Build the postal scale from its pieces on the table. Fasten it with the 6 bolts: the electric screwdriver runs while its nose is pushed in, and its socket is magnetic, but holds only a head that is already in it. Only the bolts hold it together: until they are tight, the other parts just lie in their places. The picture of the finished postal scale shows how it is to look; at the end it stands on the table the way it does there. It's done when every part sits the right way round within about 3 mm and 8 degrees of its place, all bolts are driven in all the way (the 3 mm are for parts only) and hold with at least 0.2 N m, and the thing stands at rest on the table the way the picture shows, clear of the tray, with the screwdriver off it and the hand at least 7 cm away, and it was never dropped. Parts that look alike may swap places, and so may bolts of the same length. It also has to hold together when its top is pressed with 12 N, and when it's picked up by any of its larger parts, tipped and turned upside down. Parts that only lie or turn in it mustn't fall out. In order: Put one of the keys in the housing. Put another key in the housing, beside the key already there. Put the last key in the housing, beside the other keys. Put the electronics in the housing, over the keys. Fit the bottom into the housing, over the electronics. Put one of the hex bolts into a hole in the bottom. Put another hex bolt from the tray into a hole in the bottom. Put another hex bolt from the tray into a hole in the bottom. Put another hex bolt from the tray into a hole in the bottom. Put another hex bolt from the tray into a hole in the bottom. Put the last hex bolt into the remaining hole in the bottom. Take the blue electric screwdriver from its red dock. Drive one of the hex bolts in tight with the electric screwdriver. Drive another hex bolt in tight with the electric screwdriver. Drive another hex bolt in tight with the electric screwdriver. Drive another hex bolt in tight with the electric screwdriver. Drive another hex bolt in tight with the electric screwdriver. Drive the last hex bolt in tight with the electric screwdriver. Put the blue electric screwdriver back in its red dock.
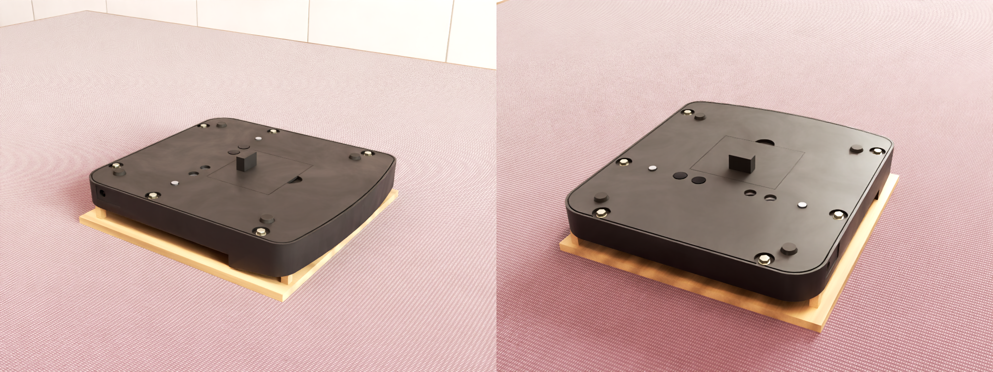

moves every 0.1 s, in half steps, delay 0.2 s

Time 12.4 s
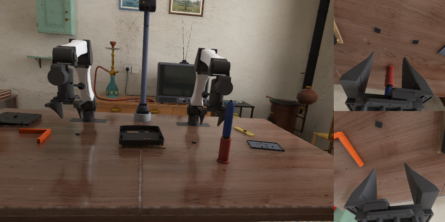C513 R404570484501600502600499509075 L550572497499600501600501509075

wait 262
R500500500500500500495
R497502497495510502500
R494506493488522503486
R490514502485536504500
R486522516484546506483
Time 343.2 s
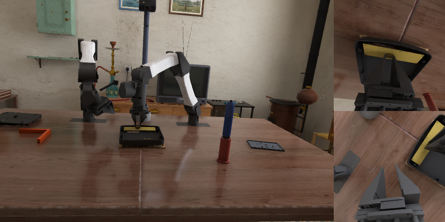C513 R435573533533584544581498442031 L471587519506600496598495520017

hold
L497488501
hold
L497488501
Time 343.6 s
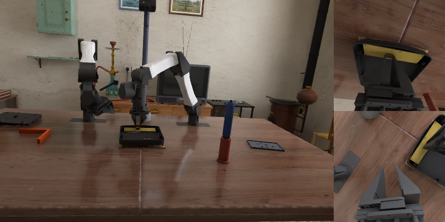C513 R435573533533584544581498442031 L471588520506600495598495520017

hold
hold
hold
L496486500
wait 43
L496490498497500503500
L498494499497500501515
L499494497499500502507
hold
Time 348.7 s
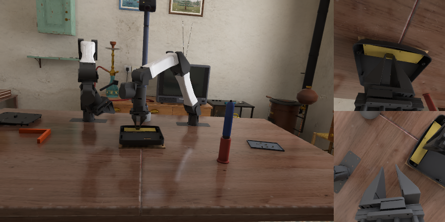C513 R435573533533584544581498442031 L471588520506600495598495520021

hold
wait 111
R497496497497496497500 L499486502500500500500
R484506477484486491500 L506468507
R462514457473476486497 L509448509
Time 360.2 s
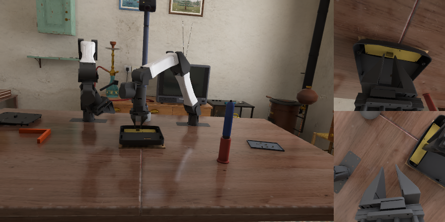C513 R435573533533584544581498442031 L471588520506600495598495520024

R440518438462470481509 L507430499
R417524420453470482500 L500422489495500507500
R395526410446470483497 L496424485491500509500
R378526409445470486500 L497438488
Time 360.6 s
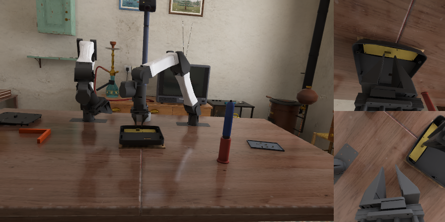C513 R430574527536586537584486448030 L472584520507600496598494520024

R363524413445468491500
R355522423445466495497 L504470495497500503500
R350522434447466501500
R346520447449466506500
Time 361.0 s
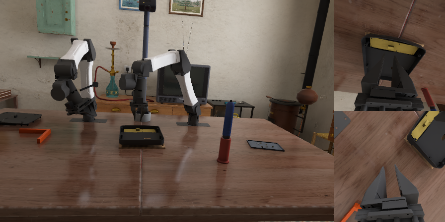C513 R409577514540590516587469461024 L471579519505600494598496520024

R342520456452466509500
R339520464456466516497
R335520473459466519496
R333520483462466522500
